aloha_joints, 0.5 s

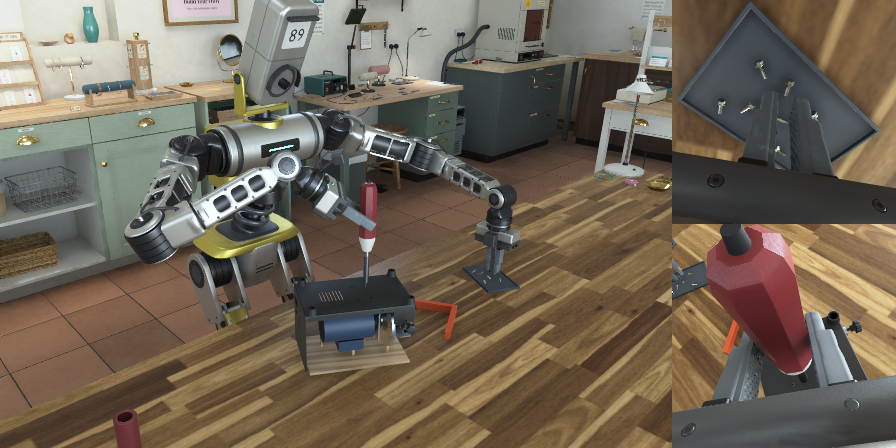R joints 68 45 -55 122 -112 63 20, 470 -46 1070, 51 64 -58, 78 -62 0, 33. L joints 50 62 -58 71 75 -80 -81, 459 470 790, 0 0 -100, 100 7 0, 11. Torso joints 392. Base. Camera 1279 -859 1531, -69 62 -38, 67 75 0
[0.870, 1.081, -1.012, 1.240, 1.300, -1.398, -1.412, 0.10, 1.189, 0.784, -0.957, 2.129, -1.959, 1.091, 0.355, 0.30, 0.392, 0.000, 0.000, 0.000]

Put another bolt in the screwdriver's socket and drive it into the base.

[0.864, 1.077, -1.013, 1.230, 1.298, -1.388, -1.418, 0.10, 1.188, 0.785, -0.956, 2.132, -1.960, 1.090, 0.358, 0.21, 0.392, 0.000, 0.000, 0.000]
